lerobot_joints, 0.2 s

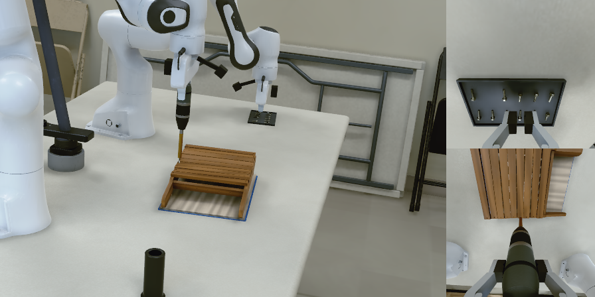R joints 29 -11 25 142 6 49 42, 328 6 259, 0 0 -100, 11 -99 0, 37. L joints -81 31 31 134 -39 25 -10, 409 719 39, 0 0 -100, -14 99 0, 9. Camera 830 -1692 751, -21 92 -34, 97 25 8
{"right_j1.pos": 29.0, "right_j2.pos": -11.4, "right_j3.pos": 24.6, "right_j4.pos": 141.9, "right_j5.pos": 6.4, "right_j6.pos": 48.8, "right_j7.pos": 42.5, "right_grip.pos": 46, "left_j1.pos": -81.5, "left_j2.pos": 30.6, "left_j3.pos": 30.9, "left_j4.pos": 133.6, "left_j5.pos": -39.2, "left_j6.pos": 25.0, "left_j7.pos": -9.9, "left_grip.pos": 11}

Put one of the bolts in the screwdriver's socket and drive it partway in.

{"right_j1.pos": 29.2, "right_j2.pos": -11.7, "right_j3.pos": 24.9, "right_j4.pos": 142.2, "right_j5.pos": 6.4, "right_j6.pos": 48.4, "right_j7.pos": 42.8, "right_grip.pos": 2, "left_j1.pos": -81.5, "left_j2.pos": 30.6, "left_j3.pos": 30.9, "left_j4.pos": 133.6, "left_j5.pos": -39.2, "left_j6.pos": 25.0, "left_j7.pos": -9.9, "left_grip.pos": 12}
